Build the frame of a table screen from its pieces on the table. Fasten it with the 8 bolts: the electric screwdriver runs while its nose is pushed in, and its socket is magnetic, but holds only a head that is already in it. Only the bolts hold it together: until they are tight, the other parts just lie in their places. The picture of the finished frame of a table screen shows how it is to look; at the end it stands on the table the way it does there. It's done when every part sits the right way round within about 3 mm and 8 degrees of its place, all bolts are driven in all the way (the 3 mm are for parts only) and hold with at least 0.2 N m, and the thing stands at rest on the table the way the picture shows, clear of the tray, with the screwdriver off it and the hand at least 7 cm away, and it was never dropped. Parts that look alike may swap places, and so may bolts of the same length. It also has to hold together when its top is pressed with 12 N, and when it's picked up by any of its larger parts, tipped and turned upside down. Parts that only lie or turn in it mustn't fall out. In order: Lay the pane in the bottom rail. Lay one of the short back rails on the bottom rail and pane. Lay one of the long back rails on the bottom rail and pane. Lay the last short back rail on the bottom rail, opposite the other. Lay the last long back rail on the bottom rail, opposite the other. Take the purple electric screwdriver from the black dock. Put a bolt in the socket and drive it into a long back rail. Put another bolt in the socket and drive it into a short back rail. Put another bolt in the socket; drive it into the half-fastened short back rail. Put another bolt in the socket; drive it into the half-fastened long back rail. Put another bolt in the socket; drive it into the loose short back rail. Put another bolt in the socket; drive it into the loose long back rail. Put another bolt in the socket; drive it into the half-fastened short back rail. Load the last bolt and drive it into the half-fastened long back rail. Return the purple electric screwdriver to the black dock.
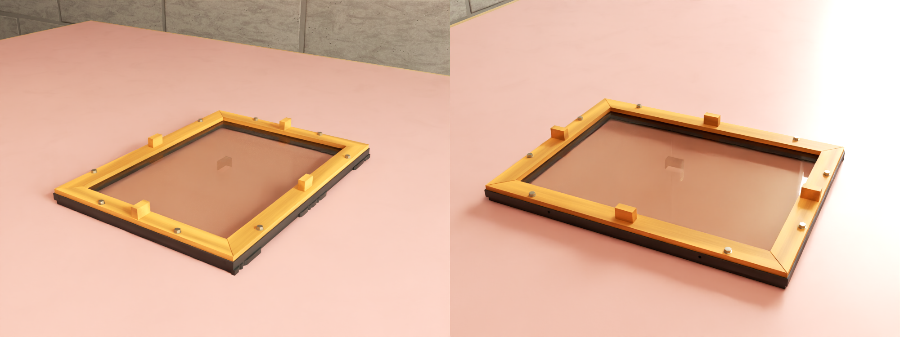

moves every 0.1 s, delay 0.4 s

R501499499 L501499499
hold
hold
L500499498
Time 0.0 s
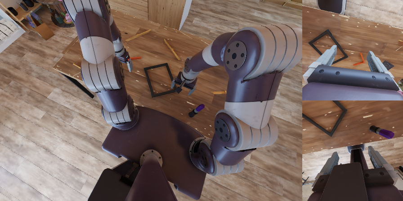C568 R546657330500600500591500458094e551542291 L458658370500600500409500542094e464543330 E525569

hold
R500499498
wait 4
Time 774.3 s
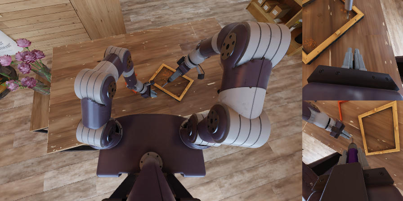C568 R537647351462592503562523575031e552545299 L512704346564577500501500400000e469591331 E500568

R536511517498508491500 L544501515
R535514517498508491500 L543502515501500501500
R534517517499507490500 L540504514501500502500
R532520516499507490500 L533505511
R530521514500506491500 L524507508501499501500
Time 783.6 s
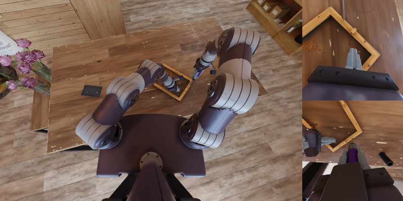C568 R580674372499600501586501551031e566567324 L556713360558581501501501400000e499608329 E500568

hold
hold
hold
hold
hold
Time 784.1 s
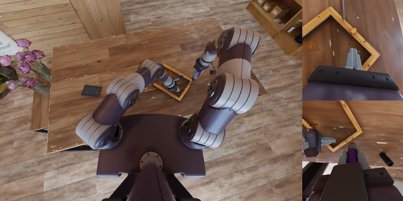C568 R580674372499600501586501551031e566568325 L556713360558582501501501400000e499608329 E500568

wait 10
R499500499
R499502499
R499503499
R499503499
R499503499
R499503499
hold
R500502499
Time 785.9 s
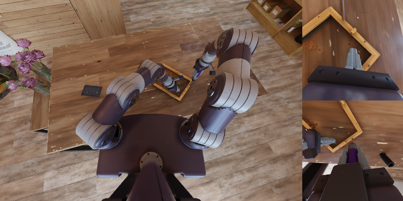C568 R580676372499600501586501551031e566568325 L556713360558582501501501400000e499608329 E500568

R500503499
hold
R499502499
hold
hold
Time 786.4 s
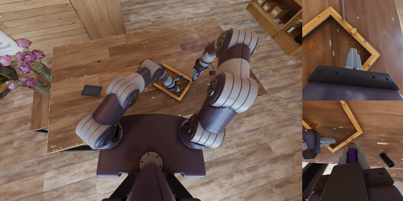C568 R581677372499600501586501551031e567569326 L556713360558581501501501400000e499608329 E500568

R499503499
hold
hold
hold
hold
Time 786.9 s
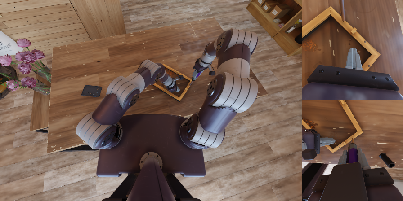C568 R580677372499600501586501551031e567569326 L556713360558581501501501400000e499608329 E500568

hold
hold
R500503499
hold
hold
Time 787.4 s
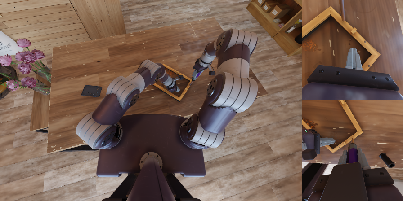C568 R580677372499600500586501551031e567569326 L556713360558581501501501400000e499608329 E500568

R499502498501500499500
R499502499
hold
hold
hold
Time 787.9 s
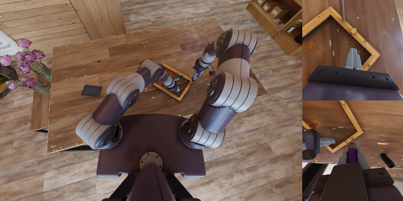C568 R581677372499600501586501551031e567570326 L556713360558581501501501400000e499608329 E500568

R500503499
hold
R499502499
hold
hold
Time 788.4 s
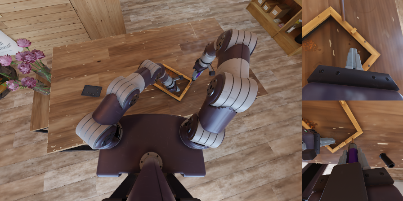C568 R580677372499600501586501551031e567570326 L556713360558581501501501400000e499608329 E500568

R500503499
hold
hold
hold
hold
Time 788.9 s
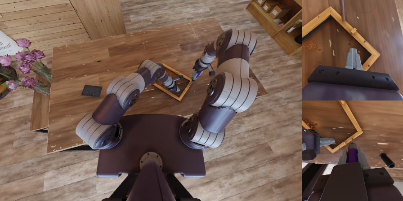C568 R580678372499600501586501551031e567570326 L556713360558581501501501400000e499608329 E500568

hold
hold
R499503499
hold
hold
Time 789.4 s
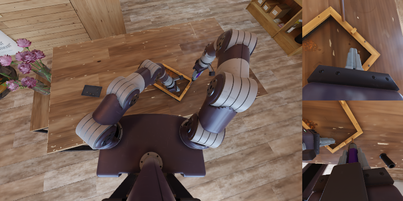C568 R580678372499600501586501551031e567570326 L556713360558581501501501400000e499608329 E500568

hold
hold
hold
hold
R500503499
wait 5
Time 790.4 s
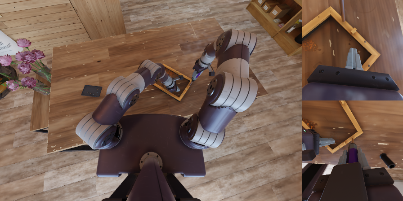C568 R580678372499600501586501551031e567570326 L556713360558581501501501400000e499608329 E500568

hold
hold
hold
hold
hold
hold
hold
Re502496508
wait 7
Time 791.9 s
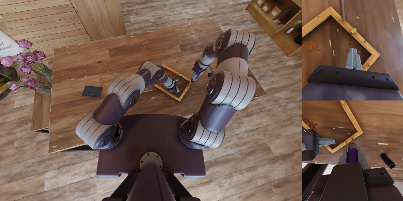C568 R580681372499600501586501551031e567571328 L556716360558581501501501400000e499611329 E500568

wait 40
R500501499
R500500499
R500499499
R500497499
R500494500
R500490500
R500484500
R500482499 L499500499500500500500
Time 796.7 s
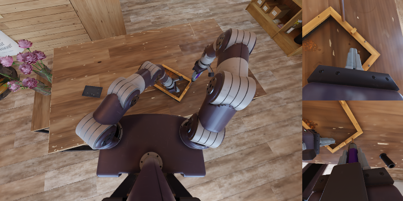C568 R581680372499600501586501551031e567571328 L556715360558581501501501400000e499611329 E500568

R500483499 L499497499
R499486499 L498491499501501500500
R498490498 L495484499502502500500
R498493499 L488481499504505501514
R499496499 L479481498507510502508
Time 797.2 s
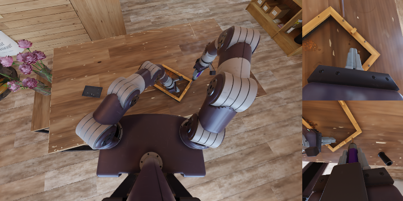C568 R581675372499600501586500551031e567567325 L556715360558582501501500400000e499610329 E500568

L470484498511516503500
L460487498514521504500
L453489497516523505500
L450490497516524506500
L449492497516525506500
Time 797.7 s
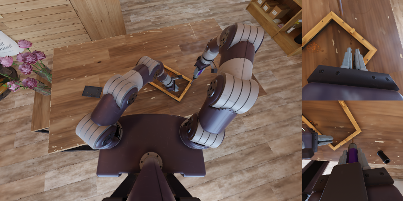C568 R580671372499600501586500551031e566564324 L551708360557582502493507400006e497602329 E500568

L449494497515525506500
L449496496514525507500
L448497497514525507500
L448497497514524507500
L448496497513524507500
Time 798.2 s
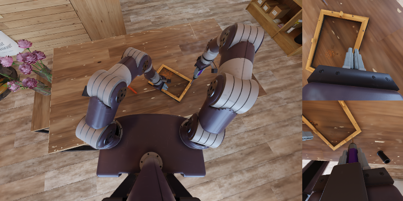C568 R581671372499600501586500551031e566564324 L527703359550586504453531418006e484591329 E500568

L448496497512524508500
L448497497512524508500
L449498497511524508500
L448499497510524508500
L448500496509524508500
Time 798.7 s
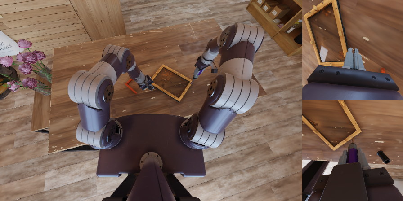C568 R581671372499600501586500551031e566564324 L500701358543590507420541456006e469585326 E500568

L448501497509524509500
L448501497508524509500
L449501498507524509500
L449502497506524509500
L448502496505524509500
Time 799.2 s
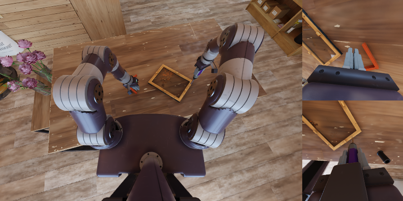C568 R581671372499600501586500551031e566564324 L473700357534594509406534503006e454582323 E500568

L447502495505525508500
L448503496504525508500
L448504497503526508500
L448504497503526508500
L448505497502527507500
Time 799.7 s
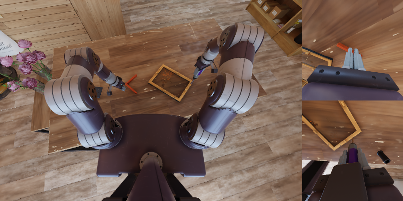C568 R581671372499600501586500551031e567564324 L446701356524597508414517548006e440583321 E500568

L449506497501527507500
L449507496501528507500
L449508496501528507500
L453510496500527506500
L459512497499524505500
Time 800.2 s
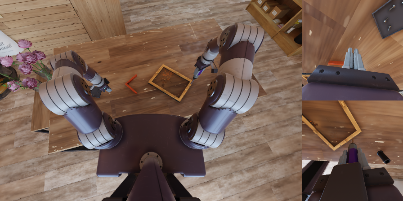C568 R581671372499600501586500551031e567564324 L419703355516599505445504583006e427587319 E500568

L469513497500518504500
L479513498500512503500
L488511498500507502500
L496508498
L499504499
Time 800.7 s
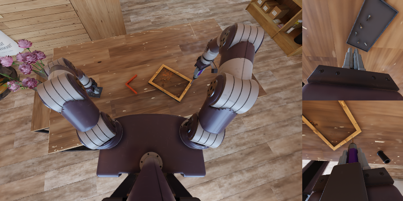C568 R581671372499600501586500551031e567564324 L395708353508600500491501600006e415596319 E500568

hold
hold
hold
hold
hold
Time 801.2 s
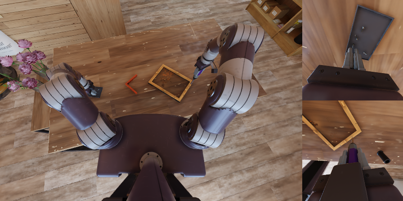C568 R581671372499600501586500551031e567564324 L389714352506600499503501600006e412602319 E500568

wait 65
L500500499
L501502499500499497500
L501504499500497493500
L501506500501495489500
L500508500501494487500
L500508499501496489500
L501506499501498493500
L501503499
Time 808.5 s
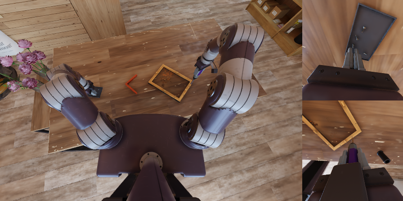C568 R581671372499600501586500551031e567564324 L389715352510599499501501600006e411604319 E500568

L500501498
hold
hold
L501500499500500500494
hold
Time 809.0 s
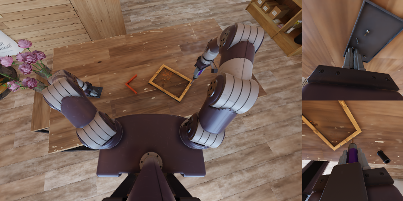C568 R581671372499600501586500551031e567564324 L389719353526597502494500600006e406612317 E500568

hold
hold
hold
hold
hold
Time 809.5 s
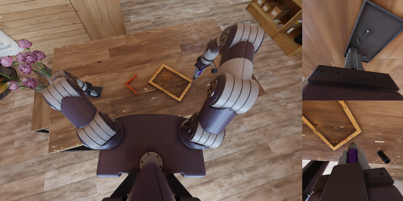C568 R581671372499600501586500551031e567564324 L389719353526597502494500600001e406612317 E500568

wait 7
R498498498 L500498499
R495498496500501501500 L501494499
R489497493499503503500 L502489499499498500500
R483496490499504504500 L505485498498496500500
R478496488499504505500 L510482497496491500500
R474496487498505506500 L516481496494485500500
R472495485498506507500 L523482495491479499500
R471495483498506507500 L529484493488474499500
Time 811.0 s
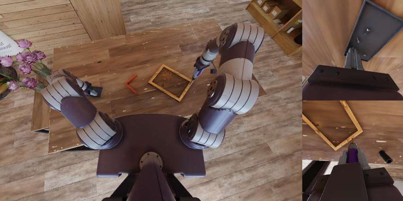C568 R579671371497600500587502549031e566564323 L390717352526597502493500600001e406610317 E500568

R471495484498505507500 L532486491487471499500
R471495484498505507500 L533487491487470499500
R471496484498506507500 L534489491487470499500
R472496484498506507500 L534489492487471499500
R472496484498506507500 L534490492487470499500
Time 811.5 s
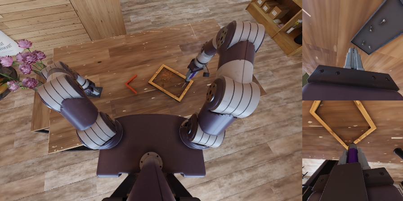C568 R565669364487599499591512540031e562560320 L399708351526597497462513592001e411598319 E500568

R472495485498505507500 L534491493487470499500
R471494485498505507500 L534492492488470499500
R471493486498506507500 L534493492488470499500
R471494486498506508500 L533495491487470498500
R471495485498506508500 L534496492487470498500
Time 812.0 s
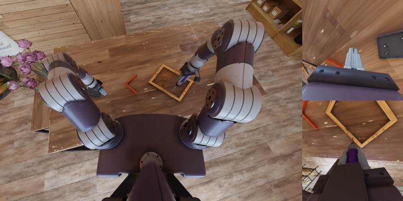C568 R549668356475597497592524530031e557556316 L417703347530595490421531553001e419589321 E500568

R471495485498506507500 L534496492488470499500
R472495485498505507500 L534497492488470499500
R472495486498505507500 L534498492488470499500
R472495485498506507500 L533499493487470499500
R472494486498506508500 L533500493487469499500
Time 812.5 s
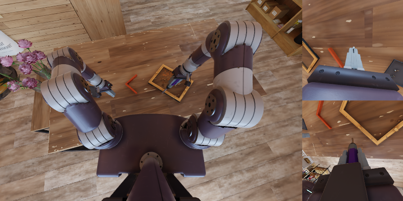C568 R534666349463593498591536519031e552554313 L434700343538591487408538496001e426585323 E500568

R472494485498505508500 L533500493488469499500
R474494486498505507500 L533501493488470499500
R478494488499504506500 L533503494488470499500
R484495491499503504500 L533504494488470499500
R489496493499502503500 L532505495488470499500
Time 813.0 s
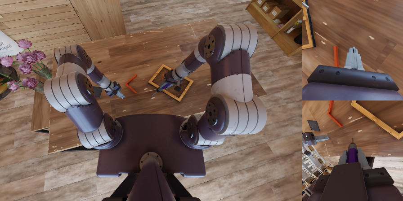C568 R518664342453588499588547508031e548553308 L452699339545588489426530439001e433583324 E500568

R494497496 L529506494489472499500
R498498497 L526506495491475499500
L519504495493481499500
L513502496496488499500
L507500498498494500500
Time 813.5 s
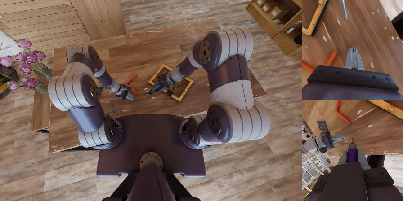C568 R508663337446584501584554501031e544553305 L469701337550586495471512405001e443584325 E500568

L503500499499497500500
R500498499500501501500
hold
hold
hold
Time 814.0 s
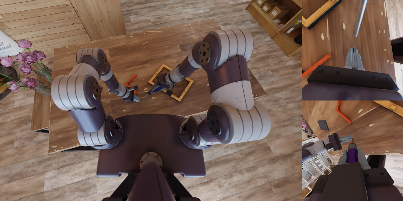C568 R507663336445584500584555500031e544553304 L478704335552586500500500400001e449586324 E500568

hold
hold
hold
hold
R501499499
hold
hold
R500498499
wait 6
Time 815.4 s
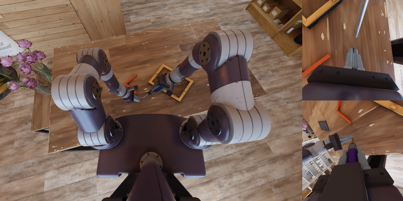C568 R507663336444583501583556500031e544553304 L478704335552586500501500400001e449586324 E500568

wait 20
R498501499
R496503498
R495506497
R494508496
R493509496
R493508497
R495506498
R496503499 L500498499
R497501499
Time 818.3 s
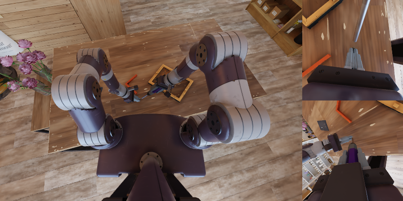C568 R505666335445583501583555500031e542555305 L478704335552586500501500400001e449586324 E500568

R499501499
R499501499
L500499500
R500500499
hold
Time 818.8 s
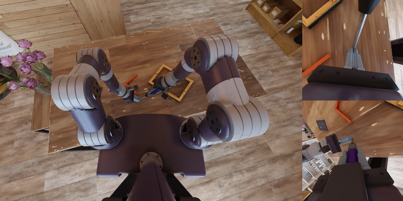C568 R502669335445583501583555500031e540558307 L478703335552586501501500400001e449585324 E500568

hold
hold
hold
hold
hold
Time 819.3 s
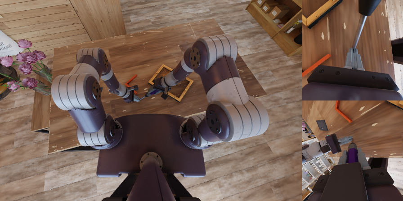C568 R502670335444583501583556500031e540559307 L478704335551586500501500400001e449586324 E500568

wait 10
R500500499503495500500
R500500499507489500500
R500499499510485499500
R500499498511484499500
R500500498511483500500
R500500499511483500500
R500499499511484500500
R501499499511484499500
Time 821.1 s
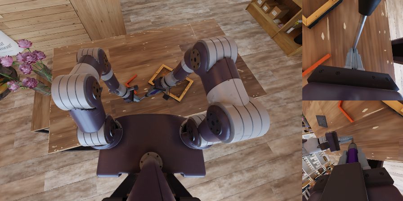C568 R502670335444583501582555516031e541559306 L478704335551586500501500400001e449586324 E500568

R501499499511484499500
R500500499511484499500
R500500498511484500500
R500499498510483500500
R501499499510483499500
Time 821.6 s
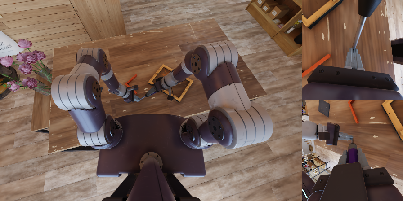C568 R502670335444583501572548550031e541561303 L478703335552586501501500400001e449585324 E500568

R500499499511484499500
R500500498511484500500 L500499499
R500500499510484500500
R500500499508489500500
R500499499504495500500
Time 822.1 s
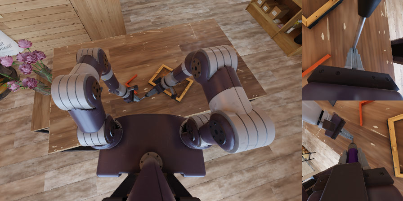C568 R502670335444583500552535578031e542562302 L478703335552586500501500400001e449585324 E500568

hold
hold
hold
Re501504494
hold
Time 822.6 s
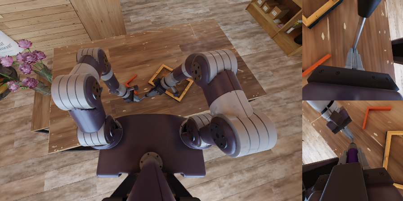C568 R502671335444583500532522592031e542564300 L478704335552586501501500400001e449586324 E500568

hold
hold
hold
hold
hold
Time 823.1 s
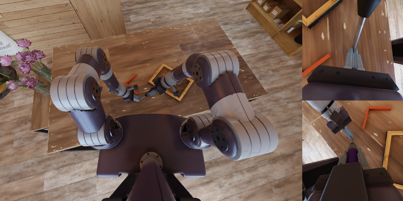C568 R501669335444583500532522592031e542563298 L478702335552586501501500400001e449584324 E500568

R500499498
hold
hold
hold
hold
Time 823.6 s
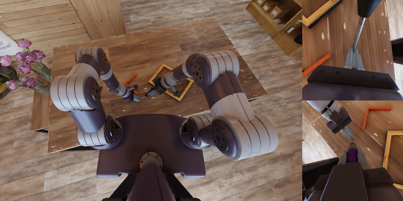C568 R502669335444583500532522592031e542563298 L478702335552586500501500400001e449584324 E500568

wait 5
L501499499500500500514
L501499499500500500508
hold
hold
Re499498504
R501498499
hold
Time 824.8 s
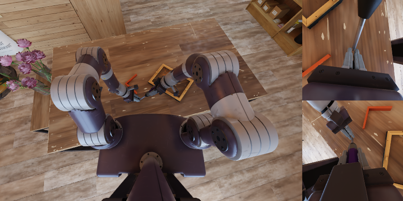C568 R501669335444583500532522592031e542563298 L478702335551586500501500400009e449584324 E500568

R502497499e500497504 L500500499
R503494499
R504492499
R506490500e502491501
R507489503500502498500
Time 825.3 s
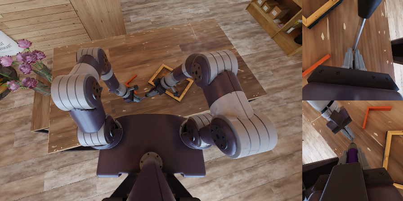C568 R502670335444583500532522592031e542564299 L478703335552586500501500400009e449585324 E500568

R507491508499504497500e500489506 L503498500501501500500
R505494512498505495500 L508496501503503500500e508498494
R503495516498507494500 L516493503506505501500
R502498518498509493500 L525490504509508502500
R501499520498509492500 L534488506511510502500
